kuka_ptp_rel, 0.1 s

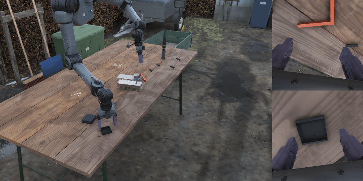R joints 2 2 38 76 -1 -79 18, 355 -488 49, 0 0 -100, 81 58 0, 84. L joints 59 56 -94 105 -57 -32 141, 412 291 182, 17 3 -98, -18 98 0, 94. Torso joints 613. Base. Camera 778 -1669 975, -18 86 -48, 98 21 0

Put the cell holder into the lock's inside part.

SET_base({forward -1.0, left 4.9, turn_left -0.55})
